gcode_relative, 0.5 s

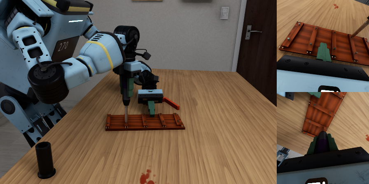R 438 -258 146, 0 -1 -100, 75 -67 0, 30. L 532 -165 23, 17 -85 -50, -98 -19 -1, 0. Base. Camera 581 -1079 431, -11 94 -32, 99 12 1

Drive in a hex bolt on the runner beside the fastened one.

T1 G91 G1 X-1.5 Y-1.9 Z-0.8 A0.0 B0.0 C0.0 S0.0
T2 G91 G1 X0.0 Y0.0 Z0.0 A0.0 B0.0 C0.0 S0.1
